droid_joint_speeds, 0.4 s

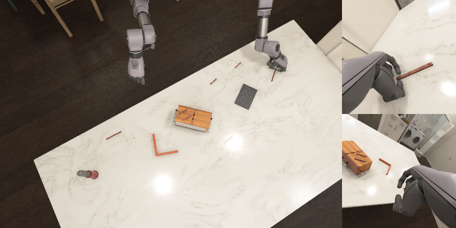R joints -18 21 130 12 -73 14, 379 -331 266, -1 0 -100, 100 0 -1, 8, tips 15 30 108, 22 63 109, 5 44 74, -11 40 66, -27 38 60. L joints -27 17 75 -30 -48 107, 192 496 0, 0 0 -100, -22 -98 0, 8, tips 15 -30 108, 22 -63 109, 5 -44 74, -11 -40 66, -27 -37 59. Torso joints 630. Base. Camera 904 -176 1358, -29 0 -96, 0 100 0

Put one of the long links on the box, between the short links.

[0.00, 0.01, 0.00, 0.00, 0.00, 0.01, 0.92, 0.000, 0.000, 0.000, 0.000, 0.000, 0.000, 0.000, 0.000, 0.000, 0.000, 0.000, 0.000, 0.000, 0.000, 0.000, 0.02, -0.01, -0.05, -0.02, 0.03, 0.01, 0.97, 0.001, -0.013, -0.005, -0.001, 0.013, -0.004, 0.000, 0.000, -0.003, 0.000, 0.000, 0.000, 0.000, 0.000, 0.000, 0.000, 0.000, 0.000, 0.000]
